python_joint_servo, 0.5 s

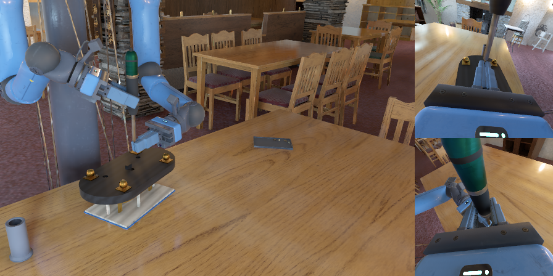R joints -3 -5 127 52 -83 131, 454 -18 298, 38 81 -46, 91 -42 0, 30. L joints -2 -6 92 81 -72 89, 451 -8 168, 26 -95 -15, -97 -26 0, 2. Torso joints 724. Base. Camera 1291 -403 573, -74 55 -38, 58 81 3
right.servo_j([-0.058, -0.096, 2.224, 0.912, -1.454, 2.289])
right.gripper.move(0.030)
left.servo_j([-0.042, -0.102, 1.598, 1.421, -1.259, 1.546])
left.gripper.move(0.002)
torso.move(0.724)
base.move(0.000, 0.000, 0.000)

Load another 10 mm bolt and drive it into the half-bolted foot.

right.servo_j([-0.058, -0.109, 2.203, 0.917, -1.429, 2.259])
right.gripper.move(0.000)
left.servo_j([-0.042, -0.102, 1.599, 1.427, -1.261, 1.544])
left.gripper.move(0.000)
